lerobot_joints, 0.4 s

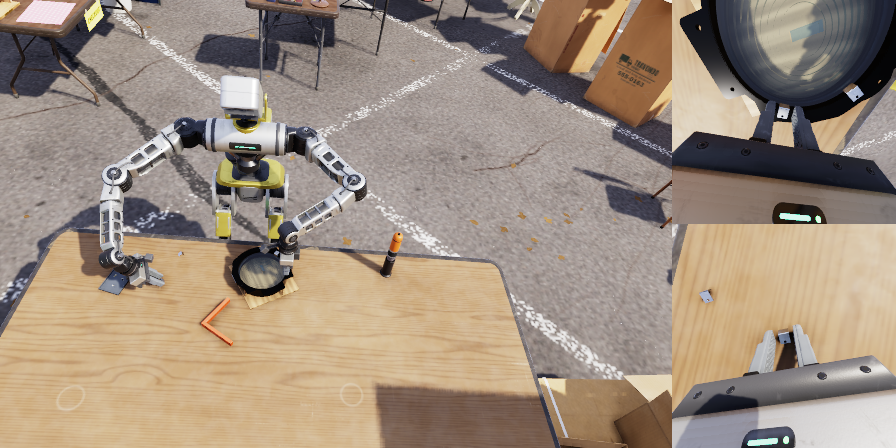R joints 72 48 -96 58 -54 76 -110, 477 -286 16, -19 54 -82, 94 34 0, 26. L joints 90 41 -108 100 -93 73 -32, 443 174 64, 0 0 -100, -100 4 0, 24. Torso joints 372. Base. Camera 1431 153 1396, -67 12 -73, 5 99 12
{"right_j1.pos": 71.9, "right_j2.pos": 48.1, "right_j3.pos": -95.7, "right_j4.pos": 58.4, "right_j5.pos": -54.4, "right_j6.pos": 76.4, "right_j7.pos": -110.4, "right_grip.pos": 24, "left_j1.pos": 90.0, "left_j2.pos": 40.5, "left_j3.pos": -107.5, "left_j4.pos": 99.9, "left_j5.pos": -93.1, "left_j6.pos": 72.9, "left_j7.pos": -32.2, "left_grip.pos": 22, "t1.pos": 371.6, "forward.pos": 0.0, "left.pos": 0.0, "turn_left.pos": 0.0}

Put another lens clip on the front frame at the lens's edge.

{"right_j1.pos": 71.9, "right_j2.pos": 48.1, "right_j3.pos": -95.7, "right_j4.pos": 58.4, "right_j5.pos": -54.4, "right_j6.pos": 76.4, "right_j7.pos": -110.4, "right_grip.pos": 0, "left_j1.pos": 90.0, "left_j2.pos": 40.5, "left_j3.pos": -107.5, "left_j4.pos": 99.9, "left_j5.pos": -93.1, "left_j6.pos": 72.9, "left_j7.pos": -32.2, "left_grip.pos": 22, "t1.pos": 371.6, "forward.pos": 0.0, "left.pos": -0.1, "turn_left.pos": 0.0}
